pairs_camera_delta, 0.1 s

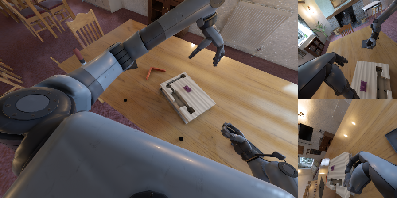R 378 138 523, -75 -59 30, 55 -28 79, 0, tips 18 39 107, 24 50 109, 6 43 72, -13 41 64. L 258 -189 479, -11 56 82, -96 -27 5, 96, tips 17 13 122, 29 -106 123, 6 -107 124, -18 -107 121. Base. Head 21 62. Camera 647, 0 -47 -88

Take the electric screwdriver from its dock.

R: position x=-1 y=+0 z=+0 thumb thumb_x=+0 thumb_y=+0 thumb_z=+0 index index_x=+0 index_y=+0 index_z=+0 middle middle_x=+0 middle_y=+0 middle_z=-1 ring ring_x=+0 ring_y=+0 ring_z=+0 | L: position x=-26 y=-16 z=-15 rotation rx=-4.1 ry=-4.0 rz=-5.9 thumb thumb_x=+0 thumb_y=+0 thumb_z=+0 index index_x=+0 index_y=+0 index_z=+0 middle middle_x=+0 middle_y=+1 middle_z=+0 ring ring_x=+0 ring_y=+0 ring_z=+0 | base forward=+0 left=+0 turn_left=+0.0
